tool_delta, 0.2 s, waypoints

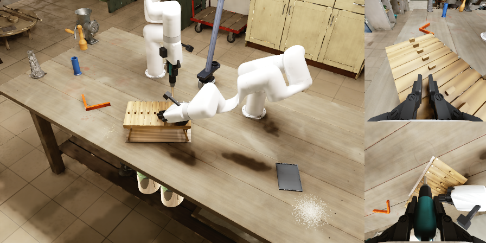R -42 825 1318, 0 100 -1, 52 -1 -85, 31. L -85 986 1189, -75 49 45, 51 0 86, 12. Camera 1126, 0 65 76, 100 0 0

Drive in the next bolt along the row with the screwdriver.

R501498508501500500469 L496501501500499500501
